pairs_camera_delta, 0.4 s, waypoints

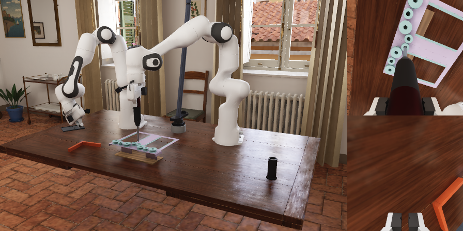R -596 62 2021, 49 87 -1, 58 -34 -74, 8. L -188 -63 1606, 1 96 27, 17 -26 95, 37. Camera 669, -1 -96 -27

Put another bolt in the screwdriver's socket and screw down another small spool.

R: position x=-49 y=-8 z=+81 rotation rx=-2.0 ry=-29.9 rz=+12.9 grip=+1 | L: position x=+0 y=-2 z=+0 rotation rx=-0.1 ry=-0.4 rz=-0.6 grip=-10
